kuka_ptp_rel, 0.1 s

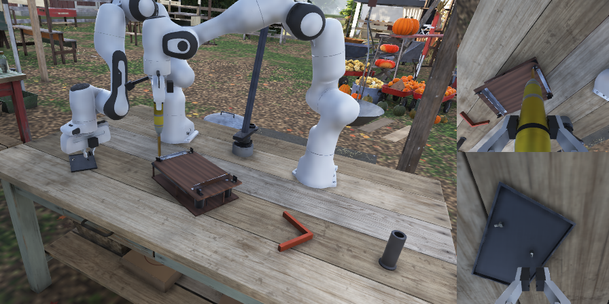R joints -25 19 5 149 -9 12 -94, 466 -492 38, 0 0 -100, -99 14 0, 7. L joints 46 17 11 100 -4 64 10, 412 -170 304, 0 2 -100, -75 -66 -1, 34. Camera 1263 511 648, -82 -38 -43, -45 89 8

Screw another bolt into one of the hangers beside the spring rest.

R: PTP_REL {A1 0.08, A2 0.29, A3 -0.07, A4 -0.23, A5 -0.05, A6 -0.06, A7 0.07}
R: GRIP(8.5)
L: GRIP(0.0)
